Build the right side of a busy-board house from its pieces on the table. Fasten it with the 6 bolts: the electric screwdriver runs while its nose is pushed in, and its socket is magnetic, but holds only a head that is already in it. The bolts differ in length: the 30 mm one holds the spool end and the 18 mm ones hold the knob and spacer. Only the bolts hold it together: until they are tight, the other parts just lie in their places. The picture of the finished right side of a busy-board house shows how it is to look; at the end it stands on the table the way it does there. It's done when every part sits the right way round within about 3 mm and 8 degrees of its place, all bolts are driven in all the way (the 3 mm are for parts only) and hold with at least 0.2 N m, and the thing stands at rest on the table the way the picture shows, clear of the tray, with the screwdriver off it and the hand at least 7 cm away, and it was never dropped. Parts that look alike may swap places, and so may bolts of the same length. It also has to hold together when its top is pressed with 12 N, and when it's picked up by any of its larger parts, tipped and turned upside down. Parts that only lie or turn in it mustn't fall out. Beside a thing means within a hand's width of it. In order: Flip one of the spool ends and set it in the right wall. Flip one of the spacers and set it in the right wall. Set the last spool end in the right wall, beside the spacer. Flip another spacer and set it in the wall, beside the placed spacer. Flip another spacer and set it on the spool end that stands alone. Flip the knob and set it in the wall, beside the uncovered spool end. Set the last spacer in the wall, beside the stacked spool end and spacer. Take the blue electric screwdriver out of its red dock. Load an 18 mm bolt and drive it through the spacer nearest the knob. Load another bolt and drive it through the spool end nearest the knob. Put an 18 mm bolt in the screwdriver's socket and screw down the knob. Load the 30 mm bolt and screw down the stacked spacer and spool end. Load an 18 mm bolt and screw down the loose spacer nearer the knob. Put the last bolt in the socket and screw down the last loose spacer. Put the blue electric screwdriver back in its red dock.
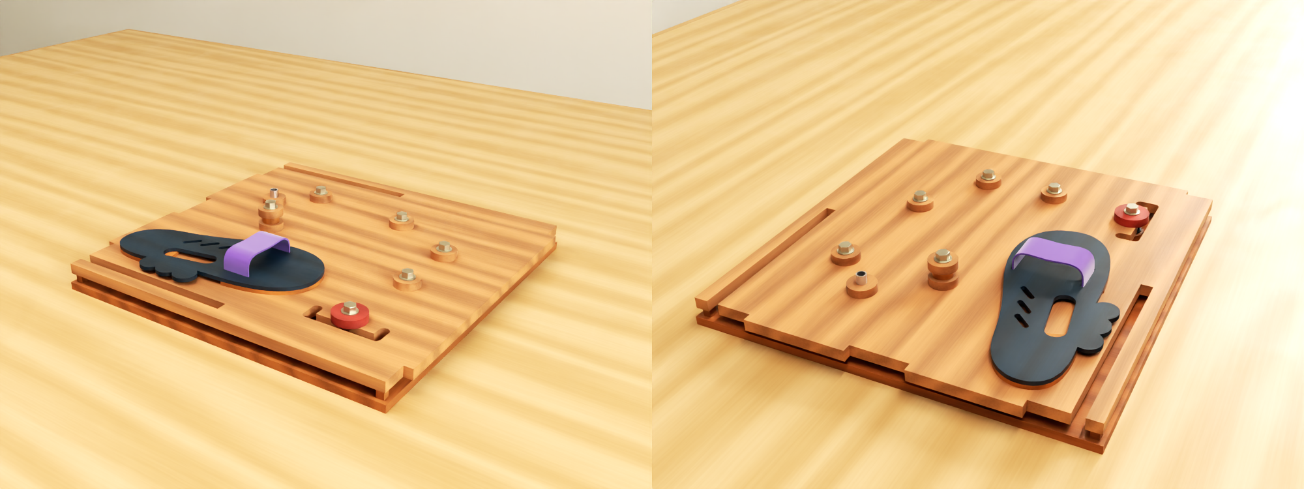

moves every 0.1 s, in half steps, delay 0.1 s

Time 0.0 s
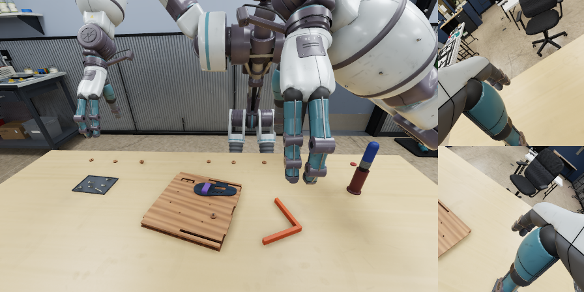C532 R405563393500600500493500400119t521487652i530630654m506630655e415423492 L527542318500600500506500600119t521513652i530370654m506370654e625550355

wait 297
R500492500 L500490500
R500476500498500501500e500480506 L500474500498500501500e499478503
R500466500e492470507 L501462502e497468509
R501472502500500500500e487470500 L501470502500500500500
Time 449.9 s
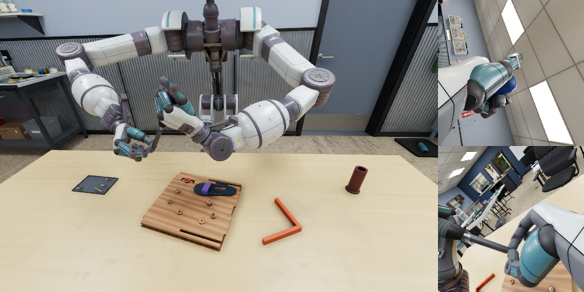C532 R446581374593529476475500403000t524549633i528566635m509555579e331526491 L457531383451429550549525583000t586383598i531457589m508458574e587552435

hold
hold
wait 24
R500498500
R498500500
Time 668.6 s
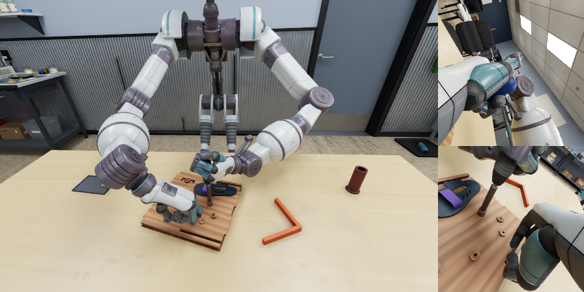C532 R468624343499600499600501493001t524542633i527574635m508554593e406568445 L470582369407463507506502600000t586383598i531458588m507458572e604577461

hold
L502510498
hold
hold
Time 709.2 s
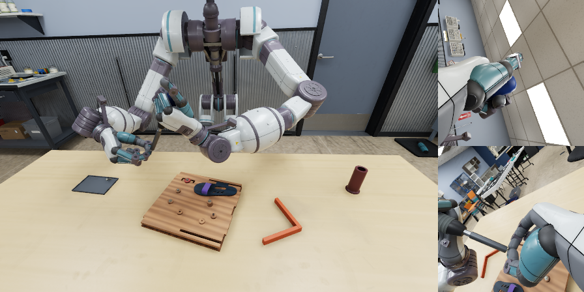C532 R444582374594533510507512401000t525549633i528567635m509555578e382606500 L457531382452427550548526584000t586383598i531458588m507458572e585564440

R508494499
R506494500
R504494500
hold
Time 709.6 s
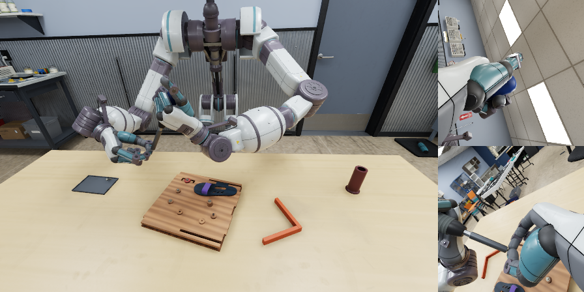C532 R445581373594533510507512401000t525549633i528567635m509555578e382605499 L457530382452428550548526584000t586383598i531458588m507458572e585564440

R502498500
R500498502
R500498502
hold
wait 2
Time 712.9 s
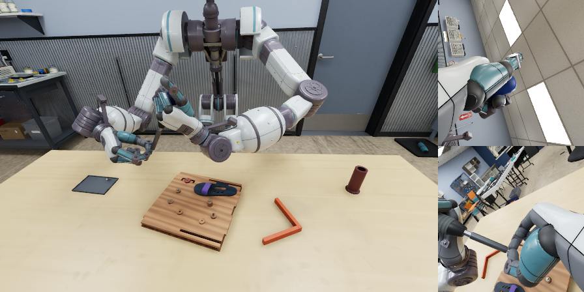C532 R445581373594533510507511401000t525549633i528567635m509555578e382605499 L457530382452428550548526584000t586383598i531458588m507458572e585564440

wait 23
R500500500
R498500502
R496502502
R496502502
R496504500t501506497i502492495
Rt499500500i500499500
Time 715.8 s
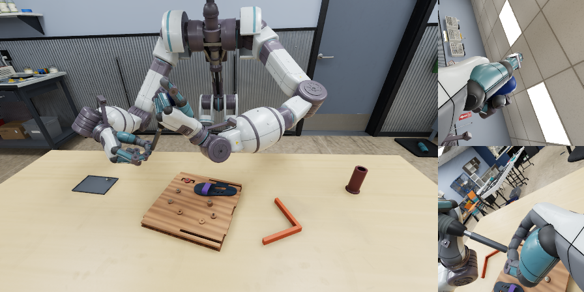C532 R444582374594533510507511401000t525549633i528566635m509555578e382606500 L457531382453428550548526584000t586383598i531458588m507458572e584565440

Rt500499500i500501500
hold
Rt500499500i500502500
Rt500498500
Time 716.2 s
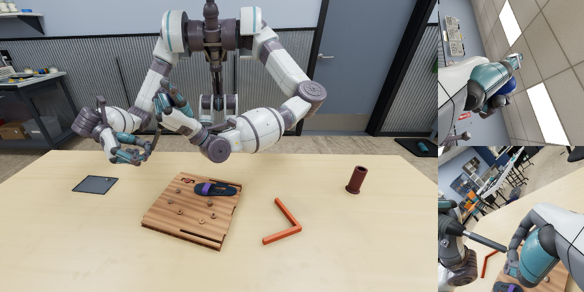C532 R444582374594533510507511401000t525548633i528567635m509555578e381606500 L457531382453427550548526584000t586383598i531458588m507458572e584565440

Rt500495500i499505500m500500501
Rt500490500i499509500m500499507
Ri499509500m500498509
Rt499495500i499506500m500499509
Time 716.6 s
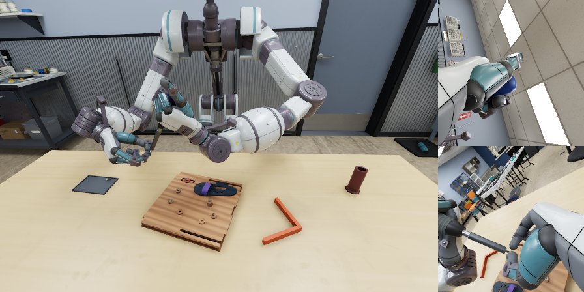C532 R444582374594533510507511401004t525540633i527575635m509554583e381606500 L457531382453427550548526584000t586383598i531458588m507458572e584565440

Rm500500507
Rm500501505
R490498501
R474498498
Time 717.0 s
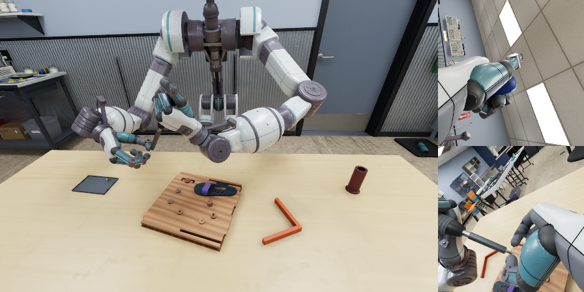C532 R444582374594533511507511401009t524537633i526579635m509554592e381605500 L457531382453427550548526584000t586383598i531458588m507458572e584565440

R459502493498498504500t500505500i500496500m500500501
R453512485495496512500t500503499i500498499
R463520481492492523500t501507497i501494497m500500498 L500506496500498498500
R480526477490490529500t502511495i502490495m500499496 L499518488502492494500
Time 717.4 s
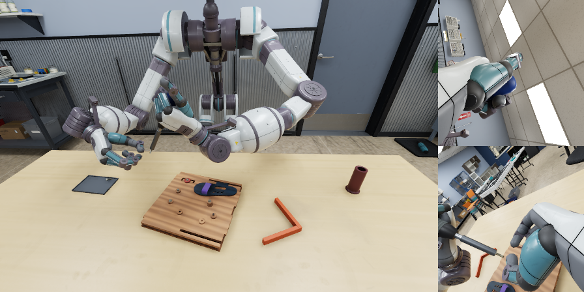C532 R435584371591539512508509401004t524541633i526576635m509554593e377601497 L457531382453427549548526584000t586383598i531458588m507458572e584565440

R490528477490490533500t502513494i502487494 L501536480503486490500
R494530478488490535500t501510496m500500496 L500552474507480483500
R492530476488490535500t499493504i499507505m500500503 L500562468509474481500
R494532478488490533500t499492504i498508505m500500503 L499566462509472479500
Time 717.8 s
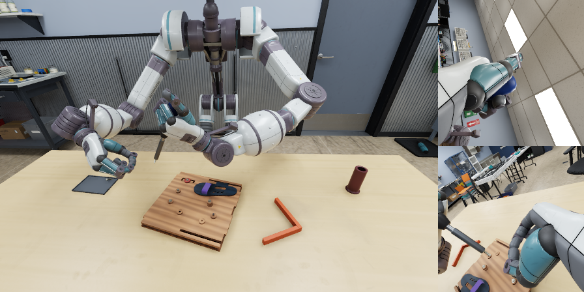C532 R432591367578561514515504401000t525550629i528567630m509554588e373595491 L456541376441430540539518590000t586383598i531458588m507458572e587569444

R494532478488488533500 L499568458508470477500
R494532478488488533500m500501502 L497570460508470477500e506530524
R494530478486490533500 L497570460509470479500
R494532478486490533500 L495568460509472479500
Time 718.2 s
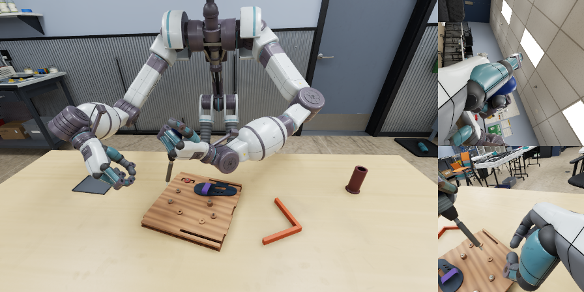C532 R430599362560579515523500403001t524542633i527574635m509554592e372591485 L455556366424439521521508597000t586383598i531458588m507458572e587576449

R494532476488490535500 L494564468509476481500
R496530474488490535500 L497558480507484487500
R496530476488490533500 L499552490504490494500
R496532478488490533500 L500544496
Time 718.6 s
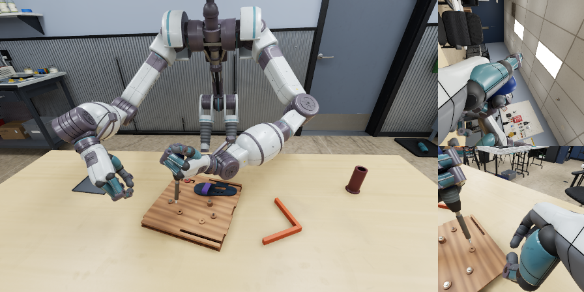C532 R428607356537592511531499405002t524542633i527574635m509554593e372587480 L454571360416446507507501600000t586383598i531458588m507458572e584583453

R497532480486488533500 L498530500
R497532480486488533500 L498512500500500498500
R497536482488490531500 L498504500
R499542486490490529500
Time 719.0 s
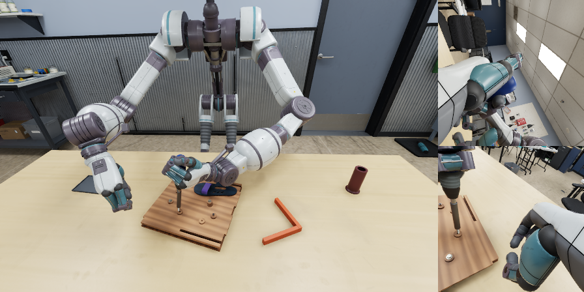C532 R426614351512599504540499408002t524542633i527574635m509554593e373585477 L454576359415447506506501600000t586383598i531458588m507458572e583584454

R499544490491494521500
R500540494495498510500
R502532500
hold
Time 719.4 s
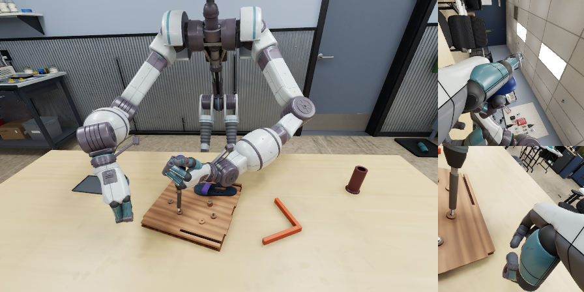C532 R425624349500600500543500410002t524542633i527574635m509554593e375586477 L454577359415447506506501600000t586383598i531458588m507458572e583585454

hold
hold
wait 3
R500500500
hold
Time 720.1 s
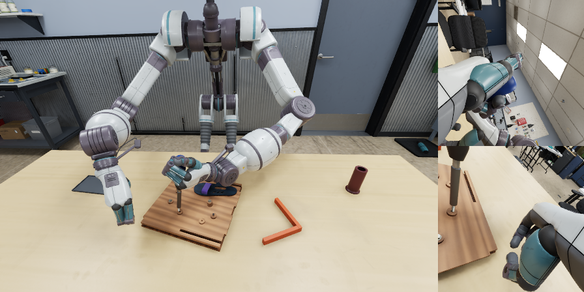C532 R425625349500600500543500410002t524542633i527574635m509554593e375587477 L454576359415447506506501600000t586383598i531458588m507458572e583585454

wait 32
L500500500
L502502500
L502504500
hold
L498502500
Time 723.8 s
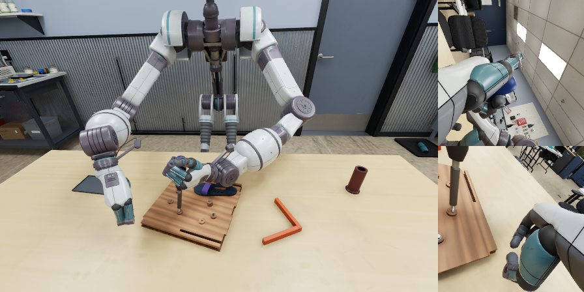C532 R425625349500600500543500410002t524542633i527574635m509554593e375587477 L454577359415447506506501600000t586383598i531458588m507458572e583585454

hold
L500502500
hold
L502500500
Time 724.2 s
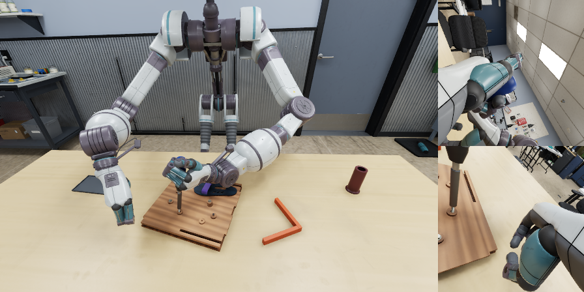C532 R425624349500600500543500410002t524542633i527574635m509554593e375587477 L454578359415447506506501600000t586383598i531458588m507458572e583585454

L502502500
L502502498
L502498500
L502496500
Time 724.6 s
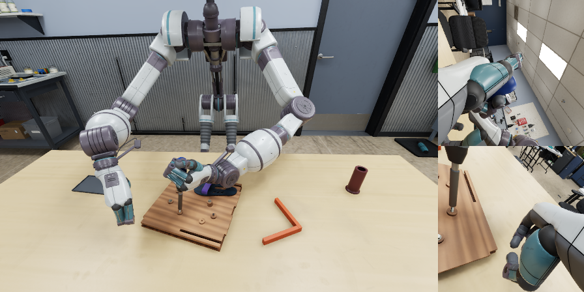C532 R425625349500600500543500410002t524542633i527574635m509554593e375587477 L455578359415447506506501600000t586383598i531458588m507458572e583585454

L502498500
hold
L500500500
L498502500
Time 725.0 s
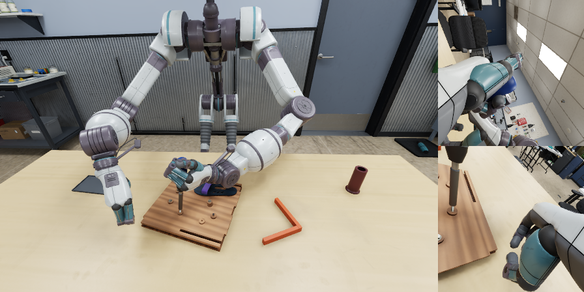C532 R425625349500600500543500410002t524542633i527574635m509554593e375587477 L455578359415447506506501600000t586383598i531458588m507458572e583584454

L498502502
L498500502e502496496
L498500500
L498500500
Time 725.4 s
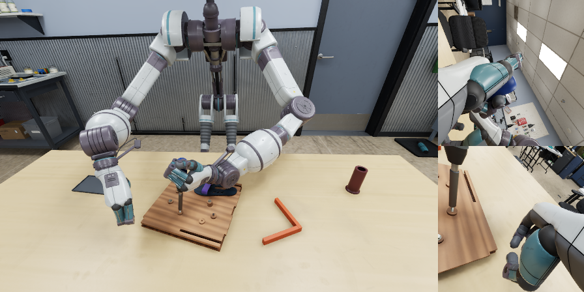C532 R425625349500600500543500410002t524542633i527574635m509554593e375587477 L455579359415447506506501600000t586383598i531458588m507458572e583584453

L498502500
L498502500
L498502500
hold
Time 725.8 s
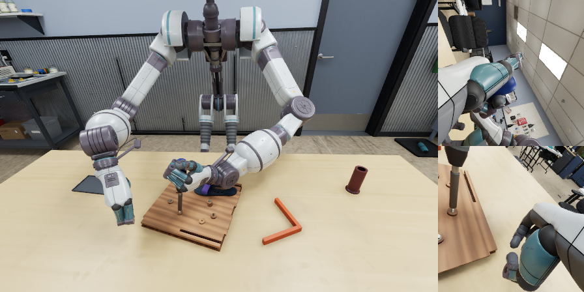C532 R425625349500600500543500410002t524542633i527574635m509554593e375587477 L454579359415447506506501600000t586383598i531458588m507458572e583584453

hold
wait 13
L498502502
hold
L500502502
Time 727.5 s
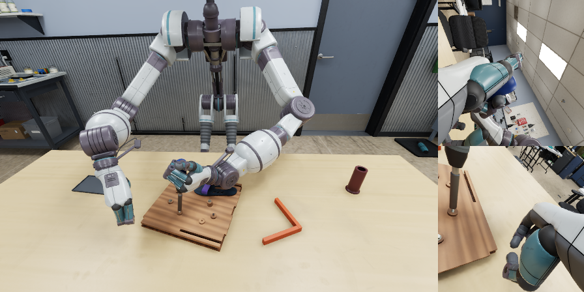C532 R425625349500600500543500410002t524542633i527574635m509554593e375587477 L454580359415447506506501600000t586383598i531458588m507458572e582585453

hold
L502502500
hold
L502500500
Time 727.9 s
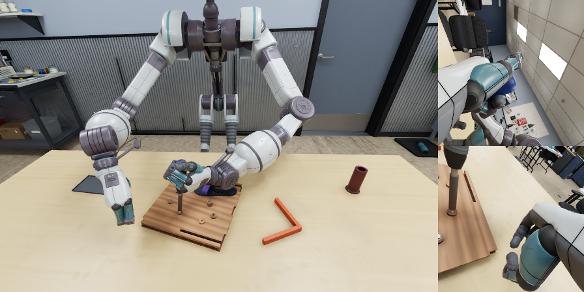C532 R425625349500600500543500410002t524542633i527574635m509554593e375587477 L454580359415447506506501600000t586383598i531458588m507458572e582585454

hold
L502500500
L502500500500500498500
L502500500
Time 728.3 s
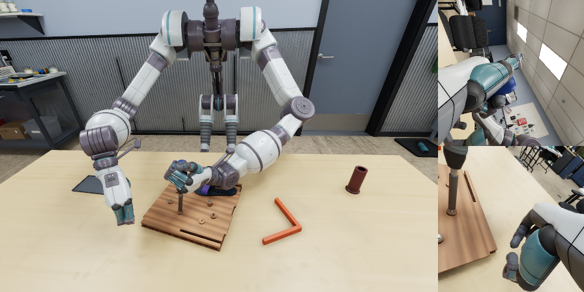C532 R425625349500600500543500410002t524542633i527574635m509554593e375587477 L455580359415447505506501600000t586383598i531458588m507458572e583585454

L500500500
L496500500500500494500
L492502501499500492500
L490502501499500492500
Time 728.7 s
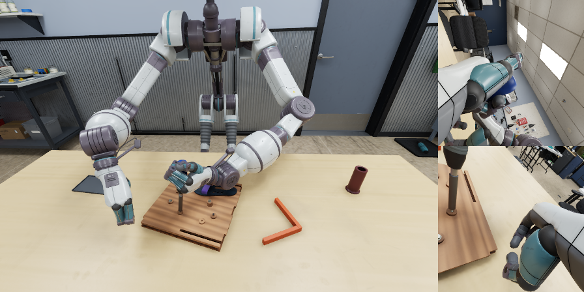C532 R425625349500600500543500410002t524542633i527574635m509554593e375587477 L454581359414449505506501600000t586383598i531458588m507458572e583584453

L490502503499500492500
L492502503499500492500
L490502501499500492500
L490502501499500492500
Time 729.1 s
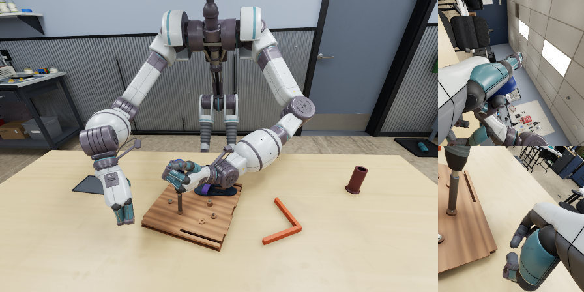C532 R425625349500600500543500410002t524542633i527574635m509554593e375587477 L452581360412452506506501600000t586383598i531458588m507458572e583584453

L490502503499500492500
L490502503500500494500
L490502503500500494500
L490504501499500492500
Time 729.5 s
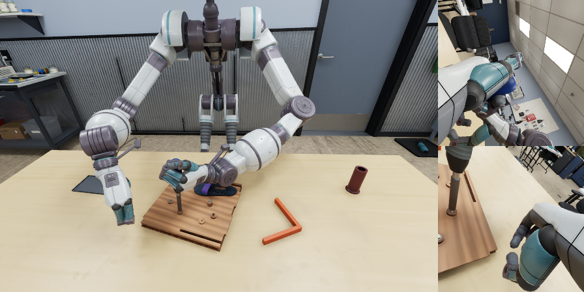C532 R425625349500600500543500410002t524542633i527574635m509554593e375587477 L449581360410456506506501600000t586383598i531458588m507458572e583584453

L490504501499500492500
L490502501500500494500
L490502501500500494500
L492502501500500494500
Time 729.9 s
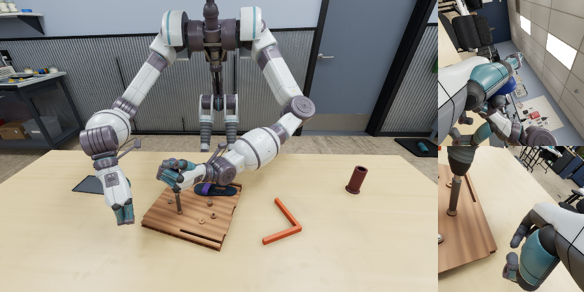C532 R425625349500600500543500410002t524542633i527574635m509554593e375587477 L447582361408460507506502600000t586383598i531458588m507458572e582583452

L494502500
hold
hold
hold
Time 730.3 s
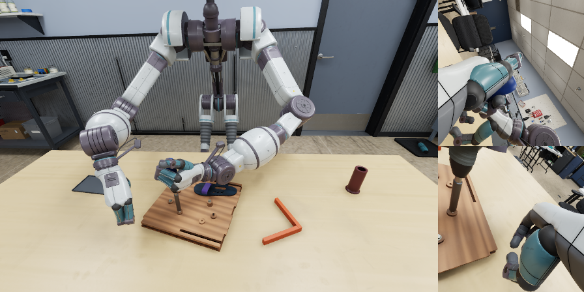C532 R425624349500600500543500410002t524542633i527574635m509554593e375587477 L446582361408462507506502600000t586383598i531458588m507458572e582583452

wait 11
L500504500
L500506500
L498508500
L498508500
L500508500
L502508500
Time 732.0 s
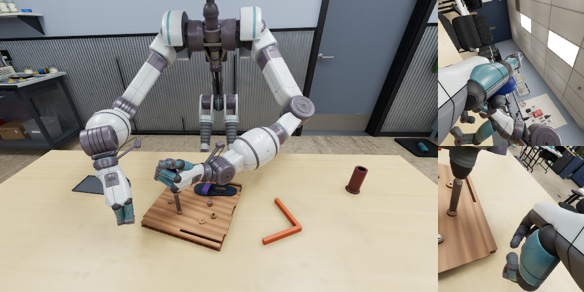C532 R425624349500600500543500410002t524542633i527574635m509554593e375587477 L445583361407463507506502600000t586383598i531458588m507458572e582583452

hold
hold
L500508498
hold
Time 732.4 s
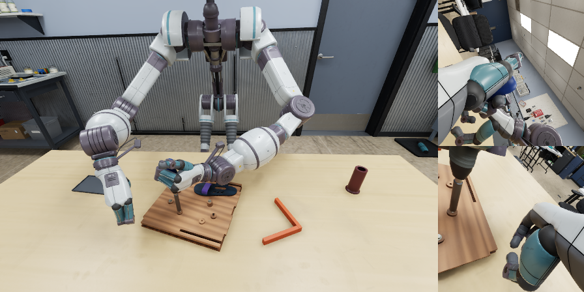C532 R425624349500600500543500410002t524542633i527574635m509554593e375587477 L446583361407463507506502600000t586383598i531458588m507458572e582583452

Le493516513
hold
L502510500
hold
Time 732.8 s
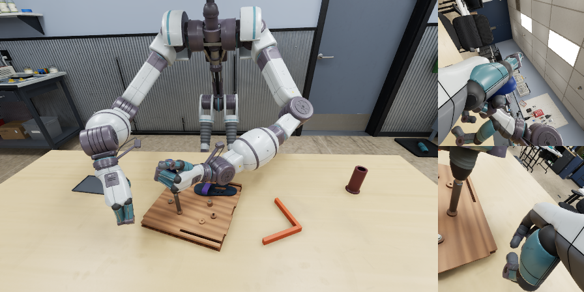C532 R425624349500600500543500410002t524542633i527574635m509554593e375586477 L445584361407463507506502600000t586383598i531458588m507458572e581585453

hold
L502508500
hold
hold
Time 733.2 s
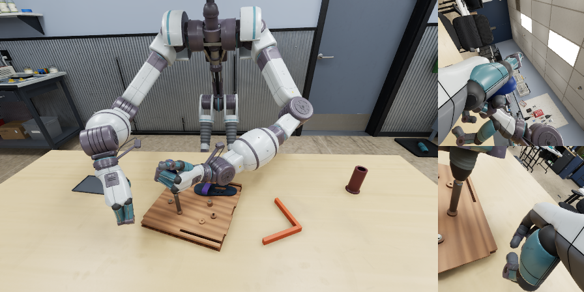C532 R425624349500600500543500410002t524542633i527574635m509554593e375586477 L446584361407463507506502600000t586383598i531458588m507458572e581585453

L500510500
hold
hold
hold
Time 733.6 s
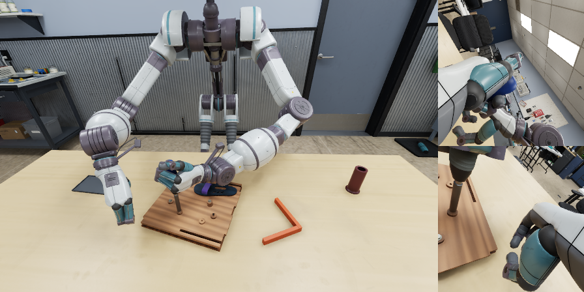C532 R425624349500600500543500410002t524542633i527574635m509554593e375586477 L445584361407463507506502600000t587383598i531458588m507458572e581585453

L502508498
L502510498
hold
hold
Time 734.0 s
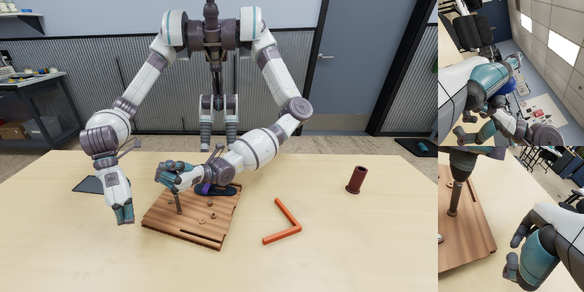C532 R425624349500600500543500410002t524542633i527574635m509554593e375586477 L445584361407463507506502600000t587383598i531458588m507458572e581585453

hold
hold
L502510500
hold
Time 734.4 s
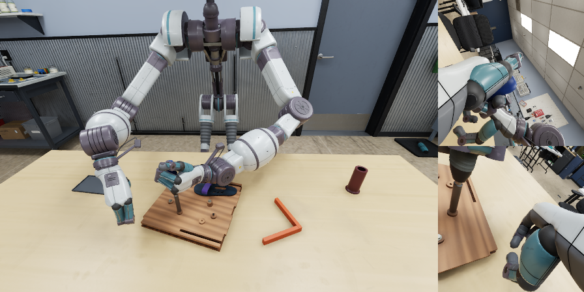C532 R425624349500600500543500410002t524542633i527574635m509554593e375586477 L445585361407463507506502600000t587383598i531458588m507458572e581585453

hold
hold
hold
L500510500
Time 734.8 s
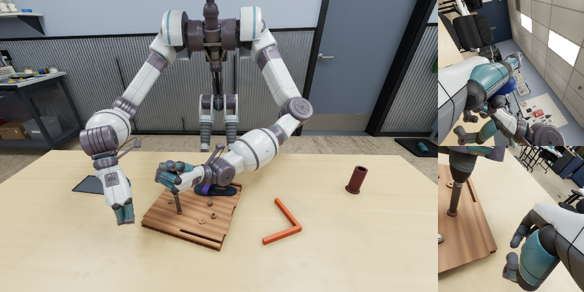C532 R425624349500600500543500410002t524542633i527574635m509554593e375586477 L446585361407463507506502600000t587383598i531458588m507458572e581585453

hold
hold
hold
hold
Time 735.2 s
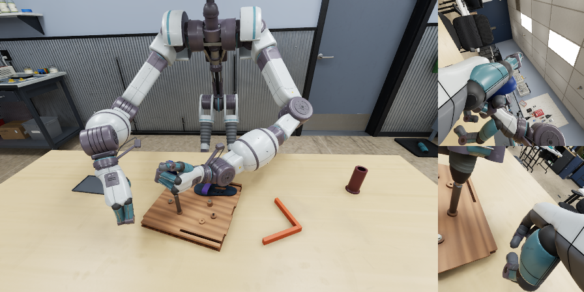C532 R425624349500600500543500410002t524542633i527574635m509554593e375586477 L445585361407463507506502600000t587383598i531458588m507458572e581585453

L502510500
hold
hold
hold
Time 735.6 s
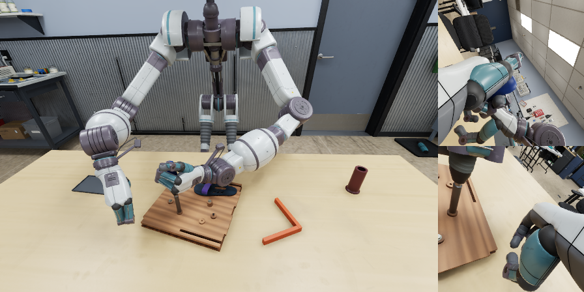C532 R425624349500600500543500410002t524542633i527574635m509554593e375586477 L446585361407463507506502600000t587383598i531458588m507458572e581585453

L500510498
L500510500
hold
hold
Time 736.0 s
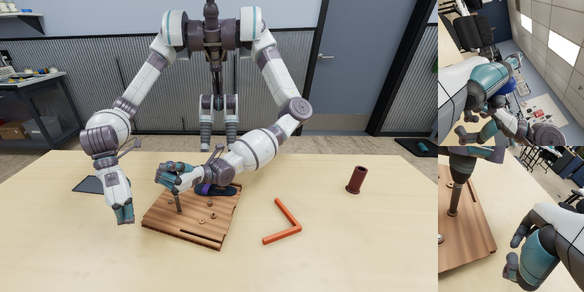C532 R425624349500600500543500410002t524542633i527574635m509554593e375586477 L446585361407464507506502600000t587384598i531458588m507458572e581586454

hold
hold
hold
hold
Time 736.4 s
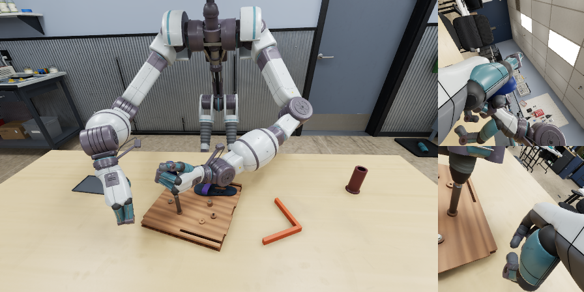C532 R425624349500600500543500410002t524542633i527574635m509554593e375586477 L445585361407464507506502600000t587384598i531458588m507458572e581585453

hold
hold
hold
hold
